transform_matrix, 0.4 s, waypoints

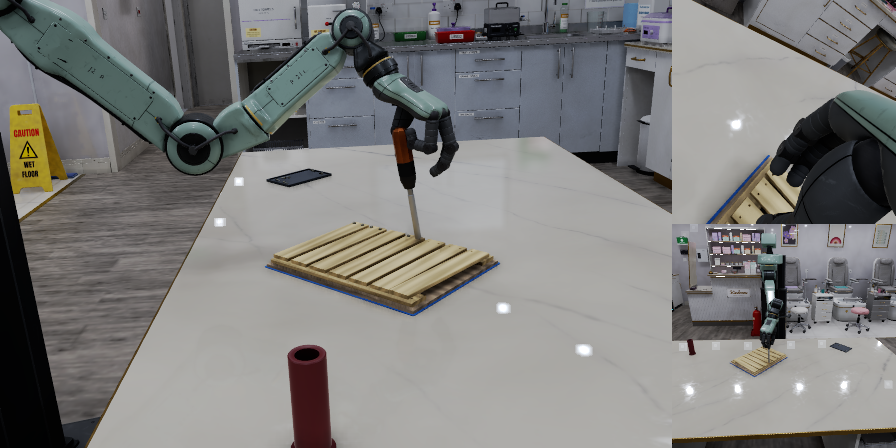R 746 171 161, -2 -3 -100, 96 -27 -1, 38, tips 20 27 149, 30 84 150, 8 85 150, -14 49 80. Base. Camera 870 -999 445, -23 92 -32, 97 22 -5
matrix: 0.272 0.962 -0.015 0.746 0.962 -0.272 -0.026 0.171 -0.029 -0.007 -1.000 0.161; gripper: 0.038; thumb: 0.020 0.027 0.149; index: 0.030 0.084 0.150; middle: 0.008 0.085 0.150; ring: -0.014 0.049 0.080
base: 0.000 0.000 0.000

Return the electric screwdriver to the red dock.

matrix: 0.273 0.962 -0.011 0.747 0.962 -0.273 -0.029 0.171 -0.030 -0.003 -1.000 0.161; gripper: 0.023; thumb: 0.018 0.033 0.148; index: 0.031 0.085 0.149
base: 0.000 0.000 0.001
